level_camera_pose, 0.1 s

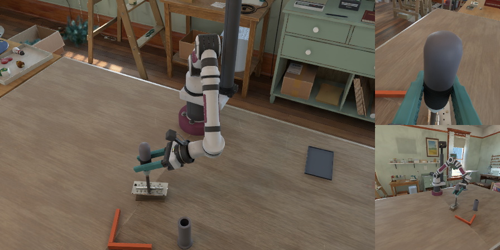R -152 772 689, -90 42 11, 12 1 99, 34. Camera 1718, -1 67 75, 100 1 0
R462693422410542511512501599034

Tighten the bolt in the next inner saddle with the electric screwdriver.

R462691422410543510512501599000
